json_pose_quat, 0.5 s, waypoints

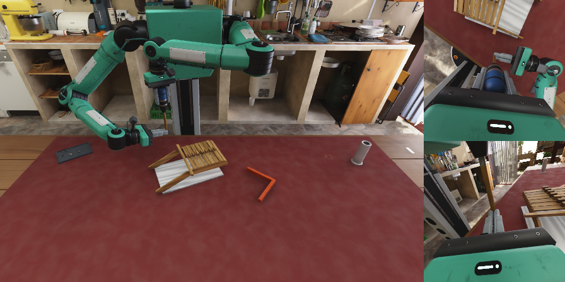R 314 -157 115, -29 94 -16, 96 29 0, 2. L 312 -146 273, 0 0 -100, 29 -96 0, 36. Base. Camera 1194 -165 700, -77 21 -60, 25 97 1
{"right": {"position": [0.314, -0.157, 0.115], "rotation": [0.520, -0.454, -0.613, -0.384], "gripper": 0.002}, "left": {"position": [0.312, -0.146, 0.273], "rotation": [0.001, 0.989, 0.148, 0.002], "gripper": 0.036}, "base": [0.000, 0.000, 0.000]}

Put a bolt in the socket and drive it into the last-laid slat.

{"right": {"position": [0.314, -0.156, 0.118], "rotation": [0.523, -0.452, -0.611, -0.386], "gripper": 0.000}, "left": {"position": [0.311, -0.146, 0.273], "rotation": [0.001, 0.989, 0.147, 0.001], "gripper": 0.000}}
